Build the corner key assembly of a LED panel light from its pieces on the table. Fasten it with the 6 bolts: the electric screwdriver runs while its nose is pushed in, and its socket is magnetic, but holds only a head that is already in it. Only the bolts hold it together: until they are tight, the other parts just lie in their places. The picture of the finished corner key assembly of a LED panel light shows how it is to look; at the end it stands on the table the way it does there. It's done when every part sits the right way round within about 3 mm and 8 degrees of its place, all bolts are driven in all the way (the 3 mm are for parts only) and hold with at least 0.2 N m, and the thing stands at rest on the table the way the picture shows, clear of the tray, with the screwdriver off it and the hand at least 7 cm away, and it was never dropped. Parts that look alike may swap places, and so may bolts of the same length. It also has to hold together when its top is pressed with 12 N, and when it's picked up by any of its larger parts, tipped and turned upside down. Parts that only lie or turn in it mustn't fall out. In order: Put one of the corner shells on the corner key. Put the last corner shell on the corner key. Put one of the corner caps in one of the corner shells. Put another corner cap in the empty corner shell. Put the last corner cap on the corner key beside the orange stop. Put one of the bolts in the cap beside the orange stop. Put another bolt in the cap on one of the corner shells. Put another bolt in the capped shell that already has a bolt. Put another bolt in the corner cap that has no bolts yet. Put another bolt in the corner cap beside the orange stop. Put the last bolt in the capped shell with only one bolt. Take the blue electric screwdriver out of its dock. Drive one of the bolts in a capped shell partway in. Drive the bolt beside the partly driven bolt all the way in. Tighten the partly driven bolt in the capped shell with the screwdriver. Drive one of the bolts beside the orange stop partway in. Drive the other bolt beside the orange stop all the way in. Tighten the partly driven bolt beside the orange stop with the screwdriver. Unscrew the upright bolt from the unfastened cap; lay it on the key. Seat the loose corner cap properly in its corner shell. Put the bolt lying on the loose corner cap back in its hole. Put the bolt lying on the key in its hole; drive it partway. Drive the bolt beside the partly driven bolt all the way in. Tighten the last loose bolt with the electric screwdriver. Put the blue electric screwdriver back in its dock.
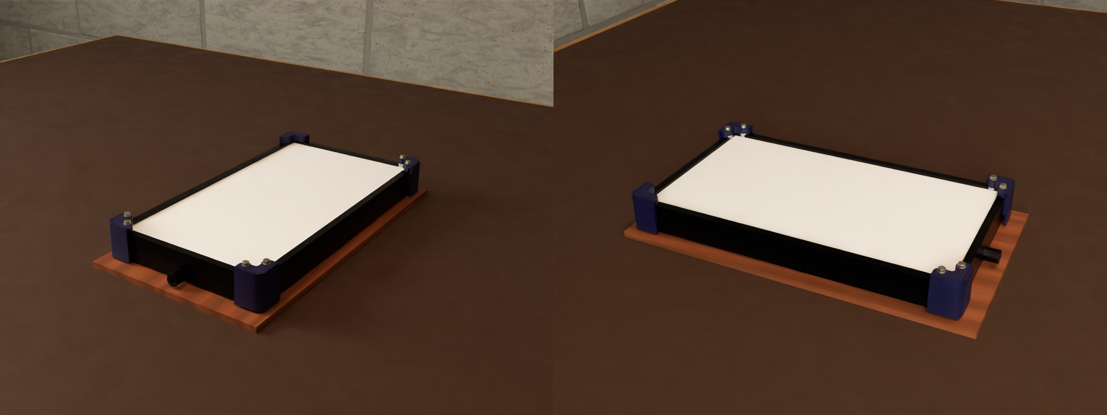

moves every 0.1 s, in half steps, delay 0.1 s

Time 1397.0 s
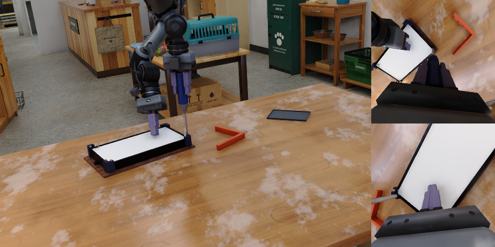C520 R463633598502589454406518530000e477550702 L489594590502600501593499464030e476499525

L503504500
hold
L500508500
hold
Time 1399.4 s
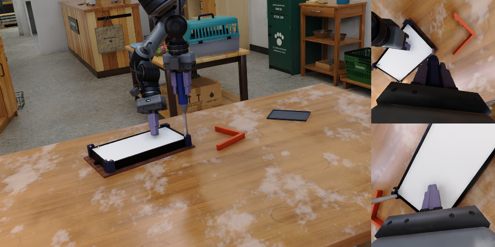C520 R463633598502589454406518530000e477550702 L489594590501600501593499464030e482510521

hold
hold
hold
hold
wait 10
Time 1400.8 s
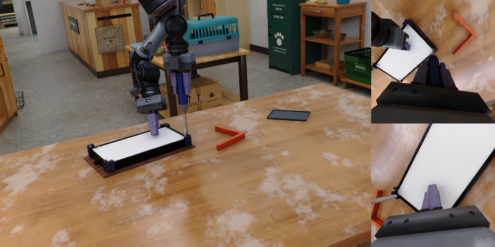C520 R463633598502589454406518530000e477550702 L489594590501600501593499464030e482510521

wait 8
L501502499
L501492499e493486499
L501486499e489474500
L501482499e487472502
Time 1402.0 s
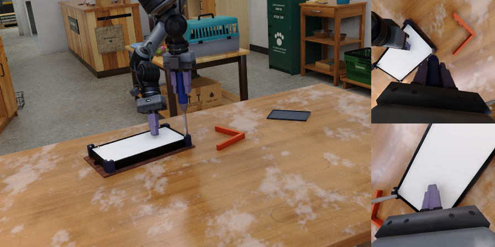C520 R463633598502589454406518530000e477550702 L489593590501600501593499464030e481507521

L500482494e489470500
L498490487e496474490
L497496483e500478486
L497500486e501480487
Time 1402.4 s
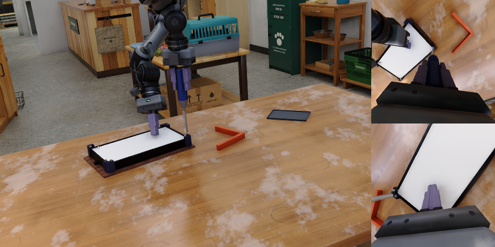C520 R463633598502589454406517530000e477550702 L489591588501600501593499464030e480502520

L498502487e498480493
Le496482499
hold
Le496492502
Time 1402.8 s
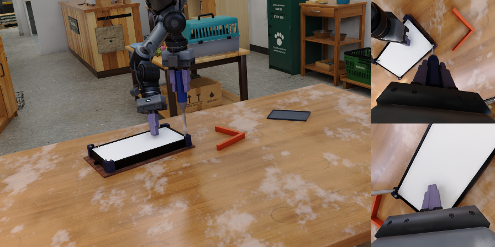C520 R463633598502589454406517530000e477550702 L489591586501600501593499464030e479498519

hold
hold
hold
L500500500
hold
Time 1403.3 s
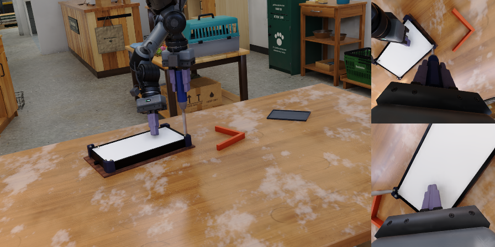C520 R463633598502589454406517530000e477550702 L489591586501600501593499464030e479498519

hold
hold
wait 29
L499500499
L496502499
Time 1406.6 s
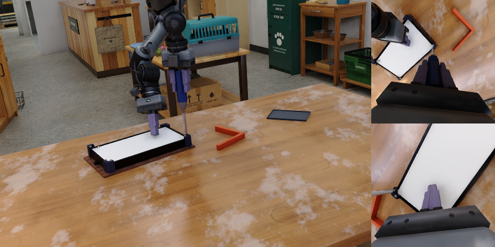C520 R463633598502589454406517530000e477550702 L489591586501600501593499464030e479498519

L497502500
L500502500
hold
hold
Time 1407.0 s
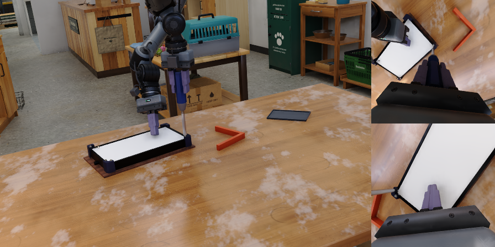C520 R463633598502589454406518530000e477550702 L488592586501600501593499464030e479499519

hold
hold
hold
hold
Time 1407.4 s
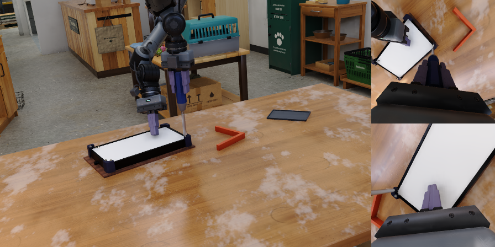C520 R463633598502589454406518530000e477550702 L488592586501600501593499464030e479499519

Le504510496
hold
L503502500
L500504500
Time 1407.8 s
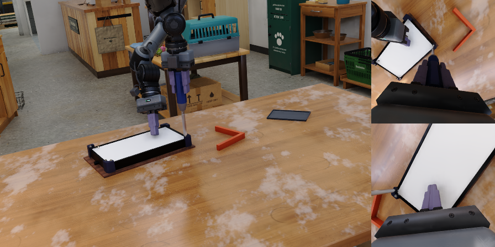C520 R463633598502589454406517530000e477550702 L488592586501600501593499464030e480500519

L500504500
L500502500
L500504500
L500506500
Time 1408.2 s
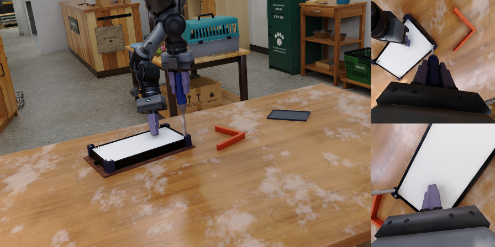C520 R463633598502589454406518530000e477550702 L488593586501600501593499464030e480501519

hold
hold
L501504499
L501506499
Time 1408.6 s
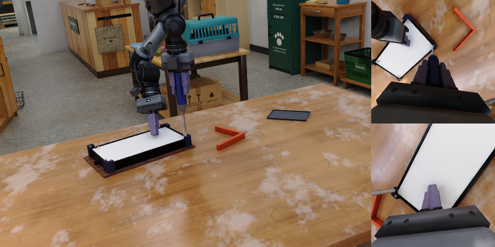C520 R463633598502589454406518530000e477550702 L488593586501600501593499464030e480501519

hold
hold
hold
hold
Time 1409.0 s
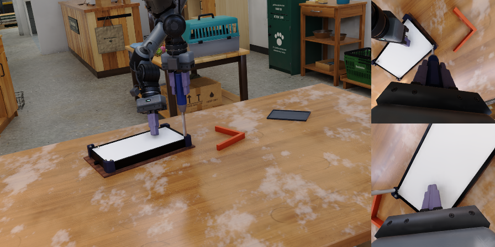C520 R463633598502589454406518530000e477550702 L488593586501600501593499464030e480501519

L500506500
hold
hold
hold
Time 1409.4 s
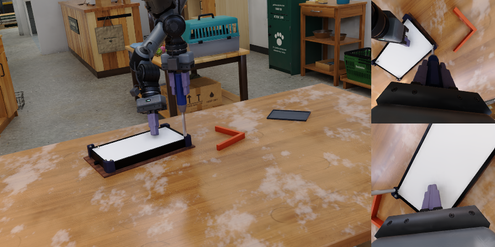C520 R463633598502589454406518530000e477550702 L488594586502600501593499464030e480501519

hold
hold
L501506499
hold
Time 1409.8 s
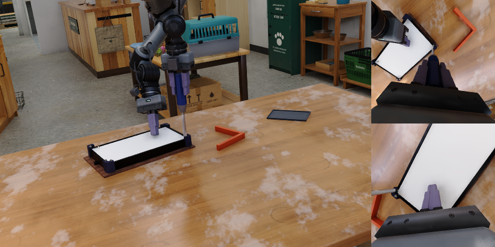C520 R463633598502589454406518530000e477550702 L488594586501600501593499464030e480501519

hold
hold
hold
hold
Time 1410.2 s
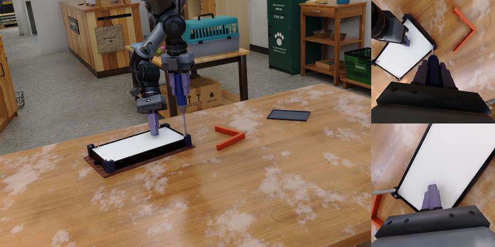C520 R463633598502589454406518530000e477550702 L488594586501600501593499464030e480501519

hold
L501506501
hold
hold
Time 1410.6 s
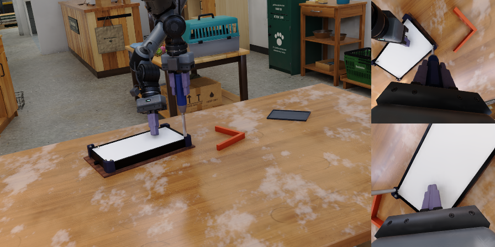C520 R463633598502589454406518530000e477550702 L488594586501600500593499464030e480501519

hold
hold
L501506499
hold
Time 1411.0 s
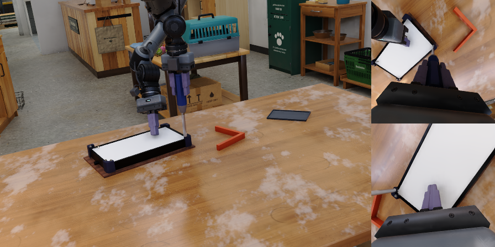C520 R463633598502589454406518530000e477550702 L488594586501600501593499464030e480501519

hold
hold
hold
hold
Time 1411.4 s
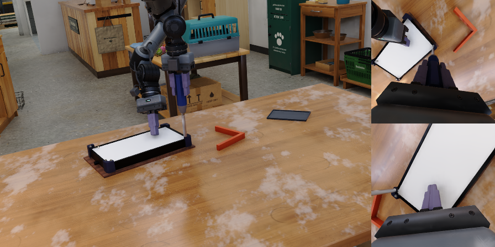C520 R463633598502589454406518530000e477550702 L488594586501600501594499465030e480501519

hold
L500506500
hold
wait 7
Le538566484
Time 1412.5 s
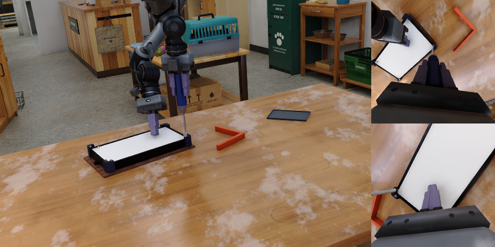C520 R463633598502589454406518530000e477550702 L488594586502600501593499464030e480501519

hold
hold
hold
hold
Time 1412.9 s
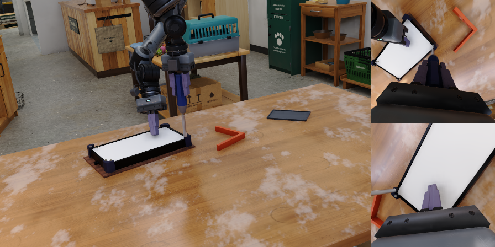C520 R463633598502589454406518530000e477550702 L488594586502600501593499464030e485509517

hold
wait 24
L503502500
L503496500e494488500
L500488500e489476500
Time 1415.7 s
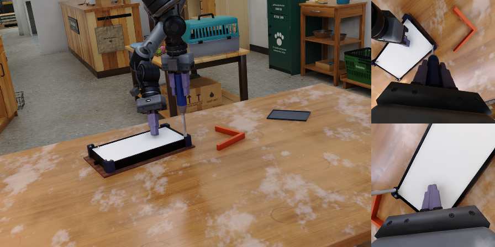C520 R463633598502589454406518530000e477550702 L488594586501600501593499464030e484508517

L500482500e486472500
L501478499e487470502
L501484499e489472503
L500492500
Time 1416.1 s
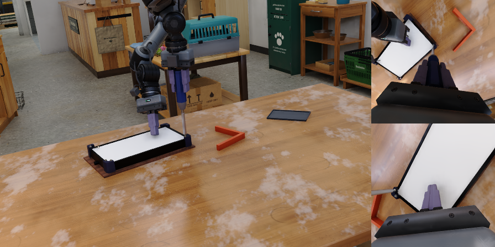C520 R463633598502589454406517530000e477550702 L488591586501600501593499464030e482504517

hold
hold
L500498500
hold
hold
hold
L500498500
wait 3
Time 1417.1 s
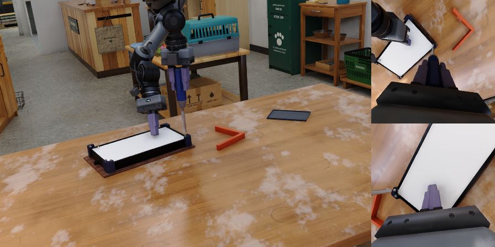C520 R463633598502589454406518530000e477550702 L488590586501600501593499464030e481502518

hold
hold
hold
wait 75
L500492500e493484502
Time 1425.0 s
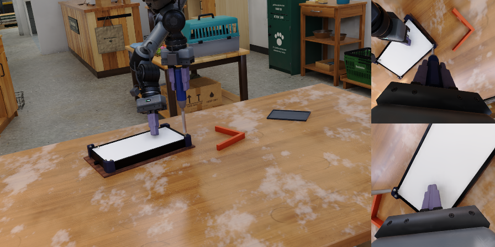C520 R463633598502589454406518530000e477550702 L488590586501600501593499464030e481502518

L500486500e489472503
L499478499e486462503
L497472500e483450506
L487466505e480442512
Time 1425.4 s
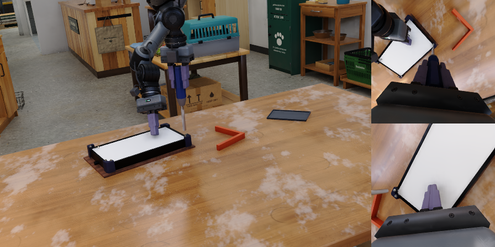C520 R463633598502589454406518530000e477550702 L488586586501600501593499464030e478494519

R501502501 L478464509e481438517
R503492500 L471464513e482436522
R501476499e496498507 L465464516e484436523
R500454500 L465472516e486442523
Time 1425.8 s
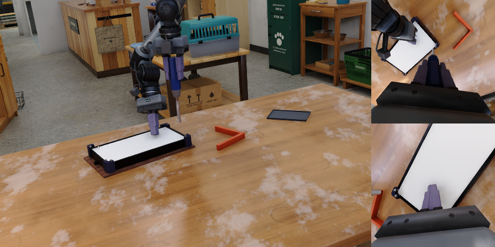C520 R463631598502589455406518530000e477549703 L483579588501600501593499464030e474480524

R501436501e486496517 L469476512
R500428500 L472478512e496474510
R503436500 L478484509
R500446497 L482484507
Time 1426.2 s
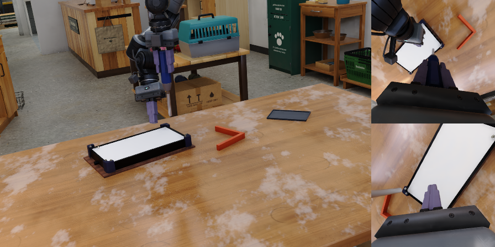C520 R464618598502589454406517531000e474547706 L476574591502600501593499464030e473474527

R497466500 L487492502
R500482500
hold
L500498500
